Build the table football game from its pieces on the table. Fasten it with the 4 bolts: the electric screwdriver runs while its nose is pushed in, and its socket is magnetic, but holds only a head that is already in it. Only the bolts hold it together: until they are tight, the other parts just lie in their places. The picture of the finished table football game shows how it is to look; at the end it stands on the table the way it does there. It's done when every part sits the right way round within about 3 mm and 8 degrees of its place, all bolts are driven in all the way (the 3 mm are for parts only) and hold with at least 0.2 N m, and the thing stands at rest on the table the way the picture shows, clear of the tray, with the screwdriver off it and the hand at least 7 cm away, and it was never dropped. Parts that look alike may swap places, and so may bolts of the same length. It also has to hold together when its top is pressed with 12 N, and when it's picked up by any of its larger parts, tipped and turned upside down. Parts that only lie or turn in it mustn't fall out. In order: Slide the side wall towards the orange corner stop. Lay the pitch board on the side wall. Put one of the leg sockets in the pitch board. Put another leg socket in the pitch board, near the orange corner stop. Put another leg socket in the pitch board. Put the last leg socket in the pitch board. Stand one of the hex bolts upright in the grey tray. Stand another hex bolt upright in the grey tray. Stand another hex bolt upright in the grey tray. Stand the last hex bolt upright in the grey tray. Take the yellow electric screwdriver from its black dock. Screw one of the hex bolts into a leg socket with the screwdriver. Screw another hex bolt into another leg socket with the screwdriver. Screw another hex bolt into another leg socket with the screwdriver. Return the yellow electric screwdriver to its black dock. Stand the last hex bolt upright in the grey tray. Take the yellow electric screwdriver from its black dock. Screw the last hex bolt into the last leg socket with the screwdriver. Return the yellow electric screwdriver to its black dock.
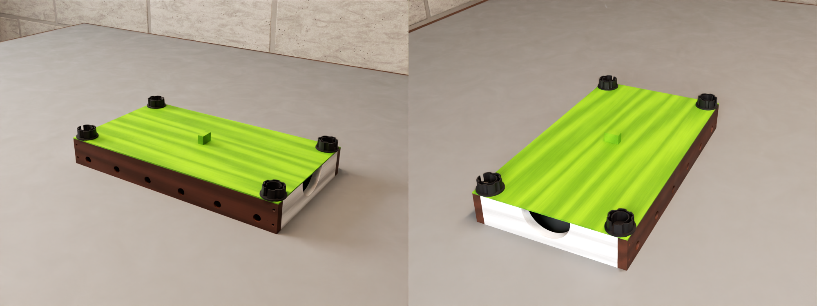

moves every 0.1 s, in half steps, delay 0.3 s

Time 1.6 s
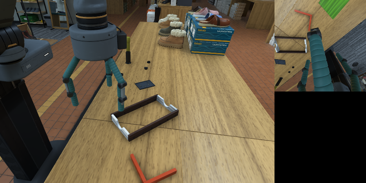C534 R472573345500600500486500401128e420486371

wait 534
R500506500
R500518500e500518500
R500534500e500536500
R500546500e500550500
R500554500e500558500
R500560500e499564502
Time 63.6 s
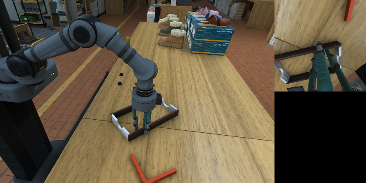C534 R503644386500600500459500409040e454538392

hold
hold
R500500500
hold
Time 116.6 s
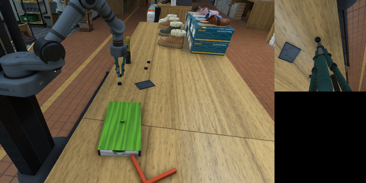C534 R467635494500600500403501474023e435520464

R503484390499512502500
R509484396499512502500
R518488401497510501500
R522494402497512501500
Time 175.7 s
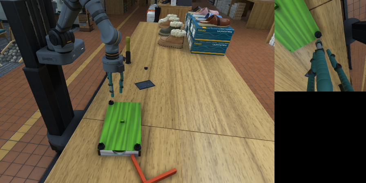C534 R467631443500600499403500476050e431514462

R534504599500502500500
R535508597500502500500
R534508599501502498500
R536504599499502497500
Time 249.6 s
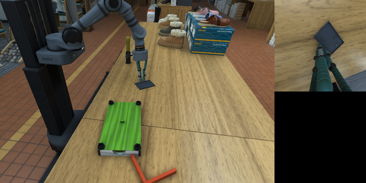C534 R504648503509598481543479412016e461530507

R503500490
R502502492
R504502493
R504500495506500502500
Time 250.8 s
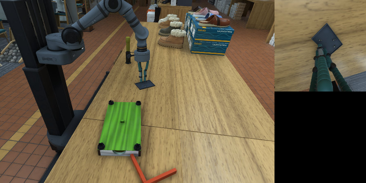C534 R505647501504599490544489411016e462531503

R504502493508500502500
R503502490
R505504491502502501500
hold
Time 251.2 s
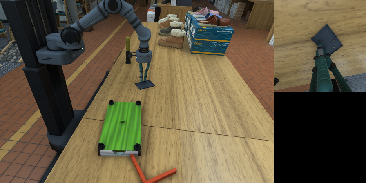C534 R505646500500600499545499410016e463532498

R504506495500500500500
hold
hold
R501506496
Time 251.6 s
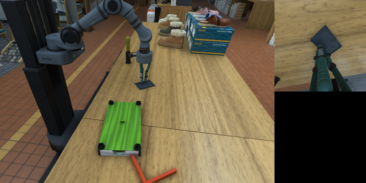C534 R506646499500600500544501410016e463532496

hold
hold
hold
hold
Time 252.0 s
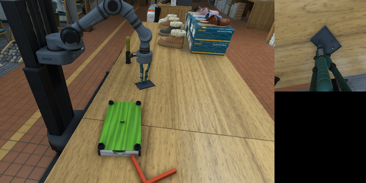C534 R506646498500600500544500410016e463532496

hold
hold
hold
hold
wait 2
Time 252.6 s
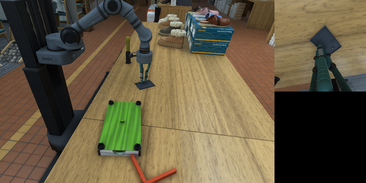C534 R506646498500600501544501410016e463532496

hold
R503506499
hold
hold
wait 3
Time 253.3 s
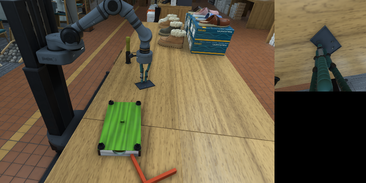C534 R506646498500600501544501410016e463532496

hold
hold
hold
hold
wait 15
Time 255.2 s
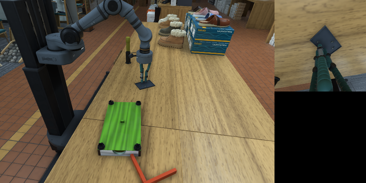C534 R506646498500600500544501410016e463532496

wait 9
R500502500
R501496503
R502492501
R502486501500500500526
R499486496500496500500
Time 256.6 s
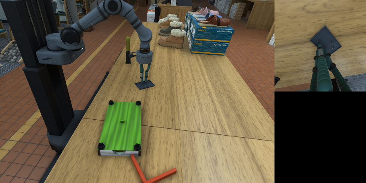C534 R506646498500600500544500410016e463532496

R497488489500488500500
R491494474500474500500
R487498460500460500500
R483502453500454500500
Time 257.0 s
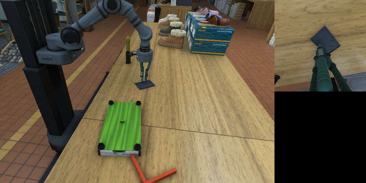C534 R506643498500600500546500411016e462531496

R483502453499454502500
R488506465499464502500
R493510481500480500500
R496510492500492500500
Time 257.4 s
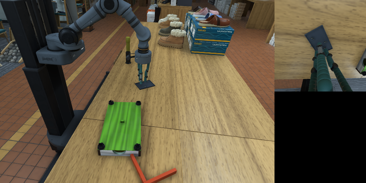C534 R503643489500600500570500428033e460530490

hold
hold
hold
hold
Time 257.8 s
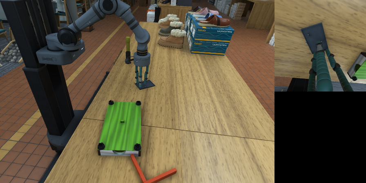C534 R502645485500600500579500439042e459530487

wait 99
R500500500500500500477
R499500502
R499502502500502500500
R499504502
R497504501
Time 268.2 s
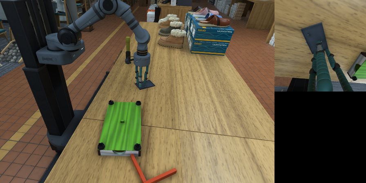C534 R502645485500600500579500439036e460530487

R499504502500502500500
R499504502
R499506502
R500508500
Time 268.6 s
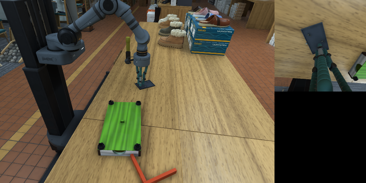C534 R502645486500600500578500438019e460530487

R500510500
R501510498
R500508500
R502506501
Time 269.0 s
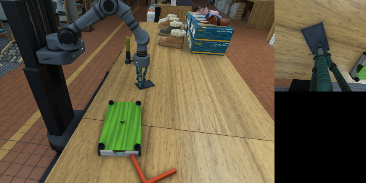C534 R502647486500600500578500437019e460531487

R502504501
hold
R500500500500500500488
hold
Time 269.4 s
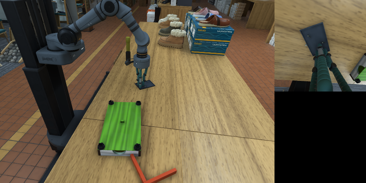C534 R502648486500600500578500437019e461532487

hold
hold
hold
hold
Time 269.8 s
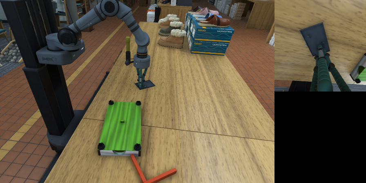C534 R502648486500600500578500437007e461532487

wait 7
R500490500
R500478500500502500500
R495478509500510500500
R489488522500522500500
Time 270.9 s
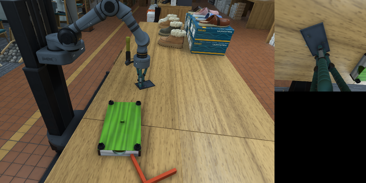C534 R502648486500600500578500437006e461532487

R484496533500530500500
R480500538500536500500
R482500538500538500500
R482500536500536500500
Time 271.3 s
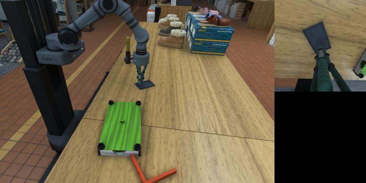C534 R500645489500600500570500429006e459529489

R485506529500528500500
R488516519500518500500
R493522510
R497520503502502501500
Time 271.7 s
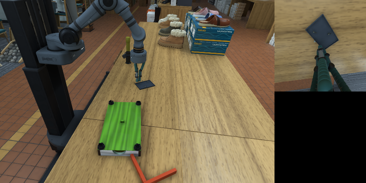C534 R497645497500600500549500413006e458527494

R497512501
R500506500500500500500
hold
R500500500
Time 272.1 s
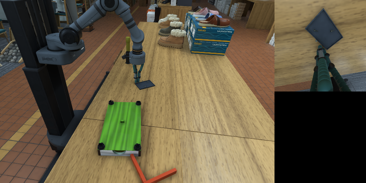C534 R495649499500600500544500410006e459528496

hold
hold
hold
hold
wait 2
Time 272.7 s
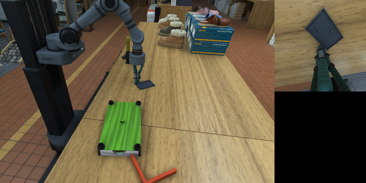C534 R495649499500600500544500410006e459529496

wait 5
R500500500500500500510
hold
hold
hold
hold
R500498500494500498500
R498496499487500494500
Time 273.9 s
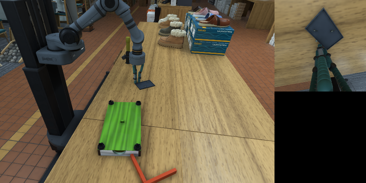C534 R495649499500600500544500410016e459528496

R497494501483500493500
R499494504483500493500
R501496503485500493500
R500498500485500493500
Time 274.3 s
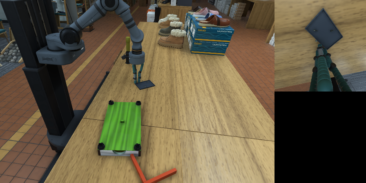C534 R495649499502600496544495410016e459527498

R501500496487500494500
R501500496487500494500
R504500495491500495500
R504498495
